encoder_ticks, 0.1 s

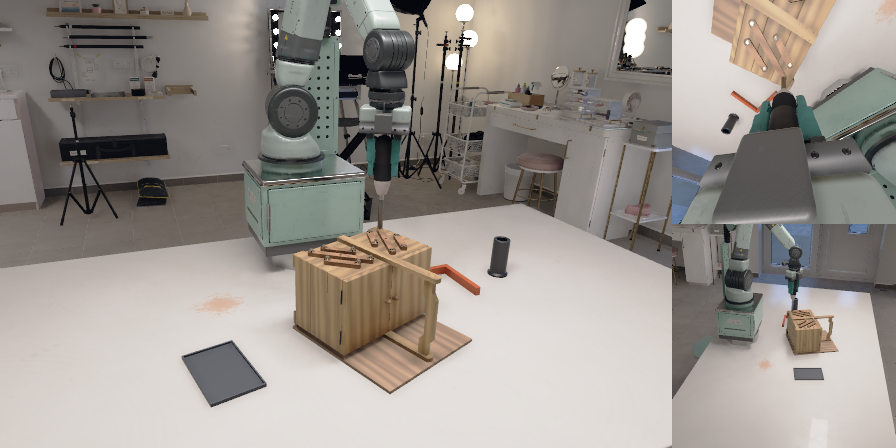R joints -79 8 -62 135 10 41 42, 281 76 297, 0 0 -100, -54 -84 0, 35. Camera 1160 -374 549, -87 35 -35, 37 93 2
1144,2135,1340,3590,2167,2518,2527,35

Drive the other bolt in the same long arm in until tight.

1150,2143,1345,3594,2177,2509,2519,0
